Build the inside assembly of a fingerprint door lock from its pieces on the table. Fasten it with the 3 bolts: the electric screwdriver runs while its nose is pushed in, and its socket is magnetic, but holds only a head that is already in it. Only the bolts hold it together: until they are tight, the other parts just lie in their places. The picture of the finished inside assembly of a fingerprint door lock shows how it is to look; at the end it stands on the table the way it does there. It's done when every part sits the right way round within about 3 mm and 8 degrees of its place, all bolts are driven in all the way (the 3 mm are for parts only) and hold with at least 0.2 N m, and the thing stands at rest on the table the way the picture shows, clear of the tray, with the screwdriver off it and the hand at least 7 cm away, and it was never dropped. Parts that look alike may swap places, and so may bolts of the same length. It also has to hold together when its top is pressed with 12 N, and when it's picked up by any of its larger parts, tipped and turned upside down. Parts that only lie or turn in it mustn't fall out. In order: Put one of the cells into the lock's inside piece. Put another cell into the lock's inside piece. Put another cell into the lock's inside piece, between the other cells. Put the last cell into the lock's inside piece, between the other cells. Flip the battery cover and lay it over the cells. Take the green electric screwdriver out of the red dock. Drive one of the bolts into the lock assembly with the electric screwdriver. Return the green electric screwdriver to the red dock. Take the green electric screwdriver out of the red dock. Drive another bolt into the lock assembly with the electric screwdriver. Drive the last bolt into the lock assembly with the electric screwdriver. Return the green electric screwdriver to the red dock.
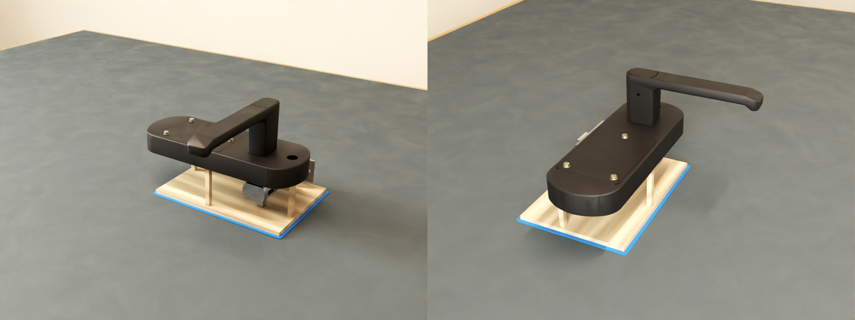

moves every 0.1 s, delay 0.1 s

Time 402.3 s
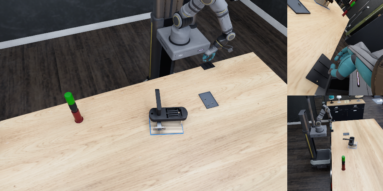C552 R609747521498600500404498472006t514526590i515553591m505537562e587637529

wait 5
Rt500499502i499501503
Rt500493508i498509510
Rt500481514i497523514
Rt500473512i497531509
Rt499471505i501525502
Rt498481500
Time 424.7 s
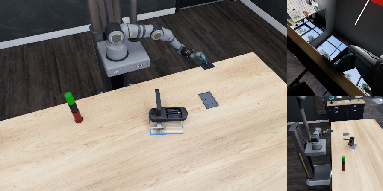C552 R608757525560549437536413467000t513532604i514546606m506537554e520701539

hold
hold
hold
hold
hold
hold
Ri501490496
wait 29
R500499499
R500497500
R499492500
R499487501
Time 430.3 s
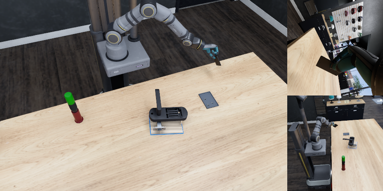C552 R613724503548579462588459526000t513533604i514543605m506538553e507647515

R472498454483486525500i501493497
R469499451482487525500
R466500449482489525500t502506498
R465500447482491525500
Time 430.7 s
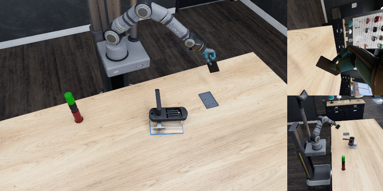C552 R604723487532582452588493547000t513533604i514543605m506538553e501643506

R464500447483493525500i501494498
R462500447484494525500
R461499448485495524500
R459499448485496524500
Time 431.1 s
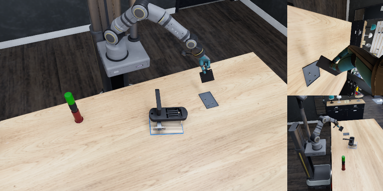C552 R591723469514576437579530553000t513533604i514543605m506538553e498642502

R458497449485497524500
R457497450486498525500
R456496451486499525500
R456496453487499525500
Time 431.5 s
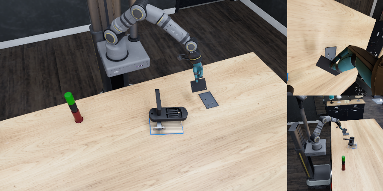C552 R577722451496565424564560549000t513533604i514543605m506538553e498642500

R455496454488500526500
R454498456489500527500
R453502459489501528500
R454507463491501528500
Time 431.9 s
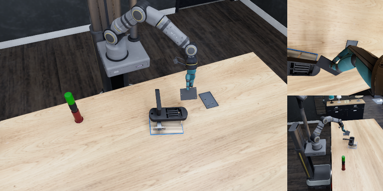C552 R561720434479550416541583539000t513533604i514543605m506538553e499644498

R460512470493501525500
R467517477495501521500
R477520486497500514500
R486520492499500509500
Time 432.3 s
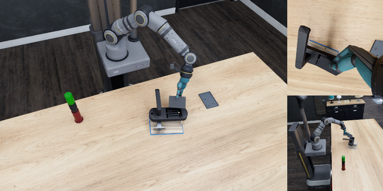C552 R546724423466533412514594530000t513533604i514543605m506538553e502649495

R493516497
R497512499
R499507500
hold
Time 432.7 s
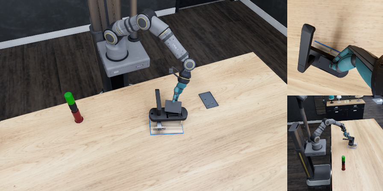C552 R543730421463529412506595529000t513533604i514543605m506538553e505652494

hold
hold
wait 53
R499501500499497500500
R498503500498492499500
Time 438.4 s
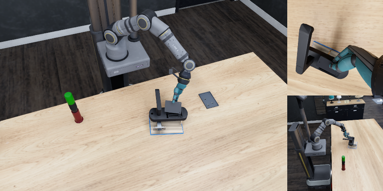C552 R543731421463529412506595529000t513533604i514543605m506538553e505653494

R497505500497489499500
R497506500497488499500
R498506499498490499500e499495508
R499504499
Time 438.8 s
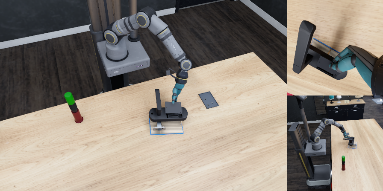C552 R542732421475527407504596527000t513533604i514543605m506538553e504650495

R501503500t502507498
hold
R501502499
R501501499t501506498
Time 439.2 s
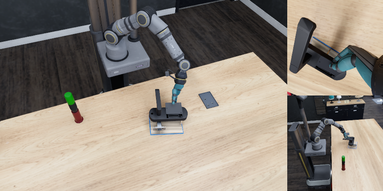C552 R543734421478526406503596526000t513533604i514543605m506538553e504650497

R502501500
R502501500500500499500
R501501500500500497500
R499501500500500495500
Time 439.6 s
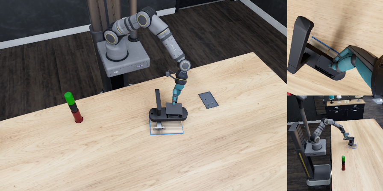C552 R544734421478527406504596526000t513533604i514543605m506538553e505651497

R497502499500500495500
R497502499500500496500
R497502499501500497500
R498501499
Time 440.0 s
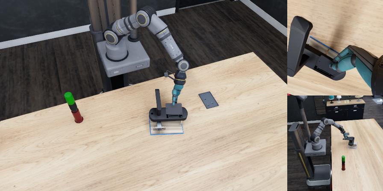C552 R543735421479528406509596526000t513533604i514543605m506538553e504650497

R498501500
hold
hold
hold
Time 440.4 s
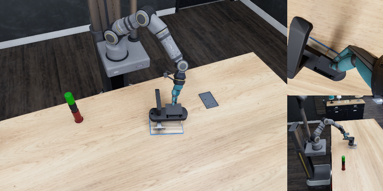C552 R543735421480529406510596527000t513533604i514543605m506538553e504649497

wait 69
Rt500503499i500497499
Rt499500500i500499500
Rt500499500i500501500
Rt501498500i500501500
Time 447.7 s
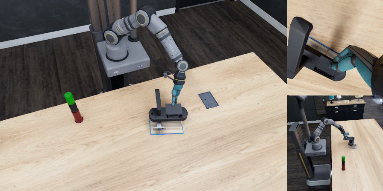C552 R543735421480529406510596527000t513533604i514544605m506538553e504649497

Rt501498500i500502500
R499499499t501497500i500503500
Rt500491500i499510500m500498503
Ri499511500m500499503
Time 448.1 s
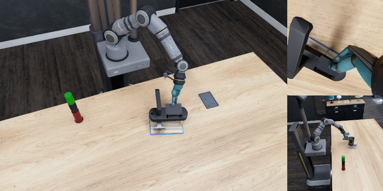C552 R543735421480529406510596527000t514531604i514546605m506538553e504649497

Rt499494500m500499506
hold
hold
Rm500500502
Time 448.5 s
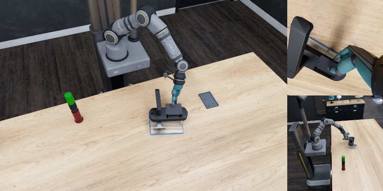C552 R543735421480529406510596527011t513523604i513556605m506536558e504649497

R499500501m500500502
R499500503
R499499507m500500502
R499498510502500500500
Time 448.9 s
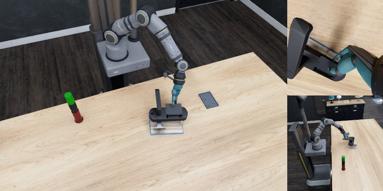C552 R543735421480529406510596527011t513523604i513557605m506536561e504649497

R498496511506500499500
R498494508511499499500
R497492503516499498500
R498490499520499498500
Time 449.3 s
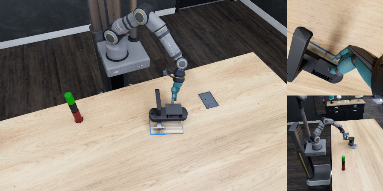C552 R543734425481536409510593535011t513522604i513557605m506536562e501647497

R499489496522499497500
R499489496521499497500
R499491495518499498500
R499494495512499498500
